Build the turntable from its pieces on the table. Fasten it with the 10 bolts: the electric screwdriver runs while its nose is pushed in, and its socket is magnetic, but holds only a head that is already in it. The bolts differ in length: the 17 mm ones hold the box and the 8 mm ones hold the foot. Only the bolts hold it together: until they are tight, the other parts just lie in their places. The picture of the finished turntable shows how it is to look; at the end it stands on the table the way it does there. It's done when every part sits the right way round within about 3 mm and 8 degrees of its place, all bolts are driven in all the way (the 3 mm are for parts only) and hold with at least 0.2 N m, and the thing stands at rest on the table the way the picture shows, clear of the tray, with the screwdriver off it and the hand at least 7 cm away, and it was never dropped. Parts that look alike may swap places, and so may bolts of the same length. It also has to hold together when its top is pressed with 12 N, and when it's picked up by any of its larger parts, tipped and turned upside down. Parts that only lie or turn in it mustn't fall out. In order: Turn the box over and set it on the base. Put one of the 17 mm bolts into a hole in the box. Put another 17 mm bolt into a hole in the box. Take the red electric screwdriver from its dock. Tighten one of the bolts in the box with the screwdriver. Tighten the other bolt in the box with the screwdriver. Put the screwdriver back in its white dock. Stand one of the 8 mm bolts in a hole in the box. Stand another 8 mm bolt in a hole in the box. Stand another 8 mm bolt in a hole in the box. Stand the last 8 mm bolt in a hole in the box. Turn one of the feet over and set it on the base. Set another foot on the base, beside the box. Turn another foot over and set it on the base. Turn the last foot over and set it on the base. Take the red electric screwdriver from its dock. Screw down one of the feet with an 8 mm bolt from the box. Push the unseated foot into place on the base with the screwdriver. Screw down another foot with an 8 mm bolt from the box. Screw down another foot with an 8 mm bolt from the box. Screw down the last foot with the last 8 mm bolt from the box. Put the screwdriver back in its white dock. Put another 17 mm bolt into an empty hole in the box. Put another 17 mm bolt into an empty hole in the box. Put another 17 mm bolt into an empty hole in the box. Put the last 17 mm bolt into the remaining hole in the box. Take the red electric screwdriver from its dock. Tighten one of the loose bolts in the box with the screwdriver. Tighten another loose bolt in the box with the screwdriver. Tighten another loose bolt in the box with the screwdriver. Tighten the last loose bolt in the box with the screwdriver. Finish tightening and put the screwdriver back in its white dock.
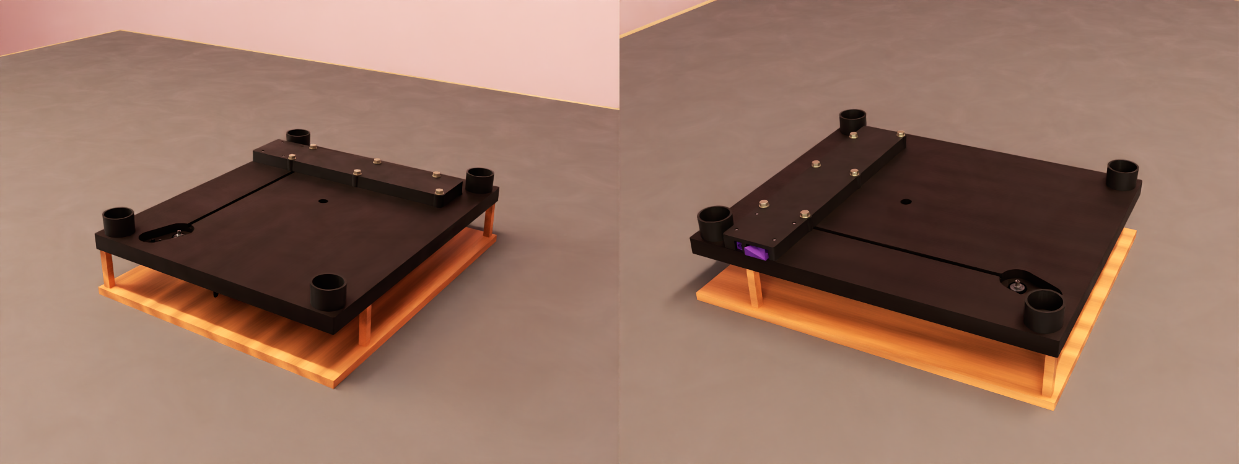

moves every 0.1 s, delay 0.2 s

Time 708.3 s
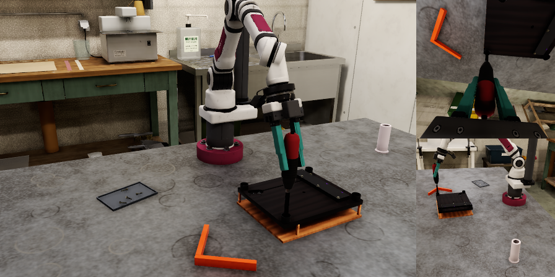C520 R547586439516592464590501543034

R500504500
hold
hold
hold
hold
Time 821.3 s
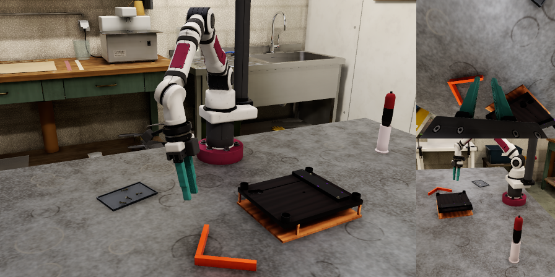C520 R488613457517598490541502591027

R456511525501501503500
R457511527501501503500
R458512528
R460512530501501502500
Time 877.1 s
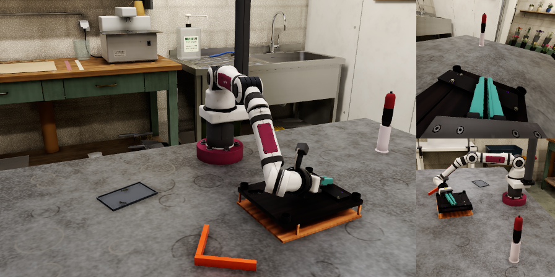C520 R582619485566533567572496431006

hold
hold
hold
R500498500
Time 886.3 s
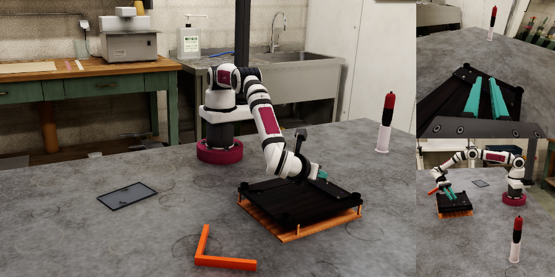C520 R575613482556545569579496439018

R449505487477476510504
R448506488478475508500
R447506489478474506505
R446506491478473504500
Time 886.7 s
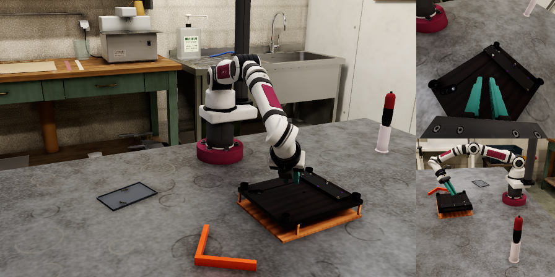C520 R552614475520577560596497472016

R445506492479473502500
R446505494481473500500
R447505497484474499504
R446506499486474498500
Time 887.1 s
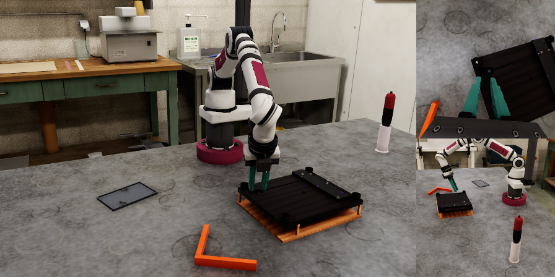C520 R529617470498594535599498511021

R447506500488474497500
R449505500490475496500
R449505502492475496500
R449505504493475496500
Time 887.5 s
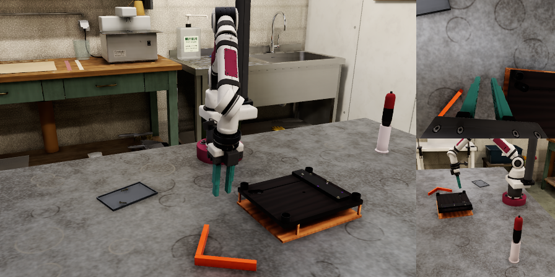C520 R507619469494599512588500548025

R450506505494476496504
R449506506496476497500
R450506508497477498500
R450506509498477498497
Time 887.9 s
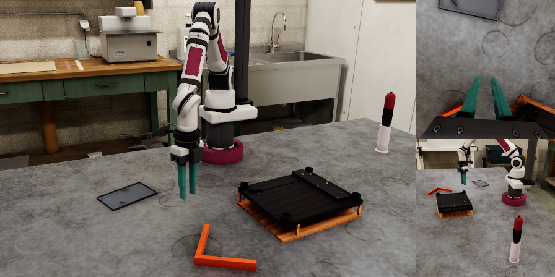C520 R488620471499600500567501574025

R449506510498477499500
R449506512499477499500
R450505514499478500500
R453505515499479500500
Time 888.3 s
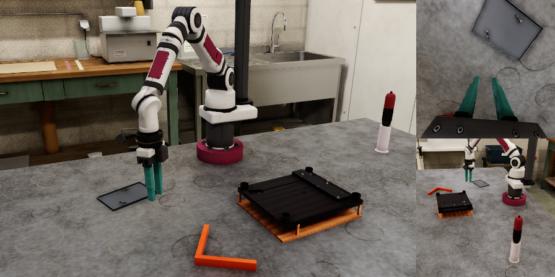C520 R464623475505600496534502594027

R457505514500481500500
R468504511500486501500
R480503507500491501500
R490501504
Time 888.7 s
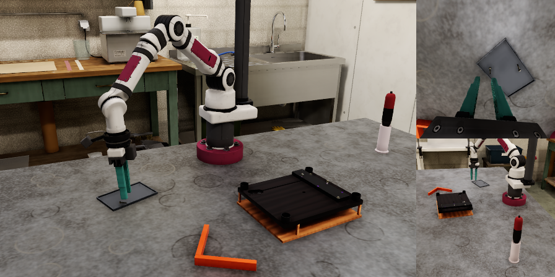C520 R443625482508600497503502600026

R497500501
R499500500500500501500
hold
hold
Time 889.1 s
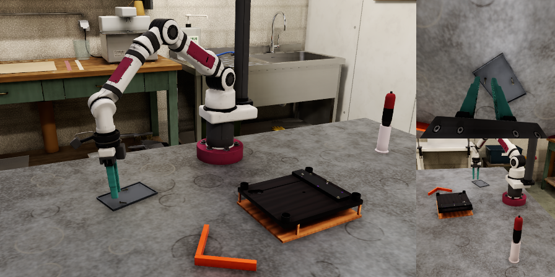C520 R438626484507600498495502600026

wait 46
R500500500500500500487
R501502500
R502504500
R503506500500499500500
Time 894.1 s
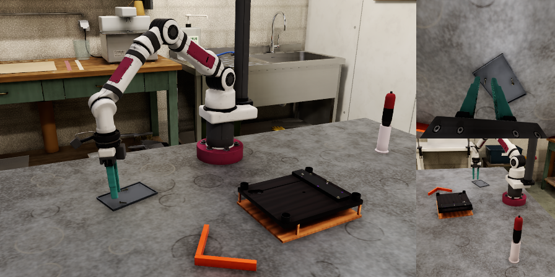C520 R438626484507600498495502600026

R503508500
R502509500
R501509500
R500508500
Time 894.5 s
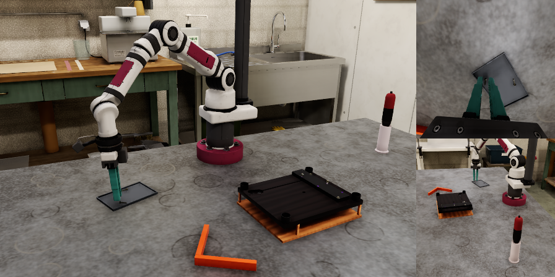C520 R439629484507600498494502600013

R500507500
R500505500
R500503500
hold
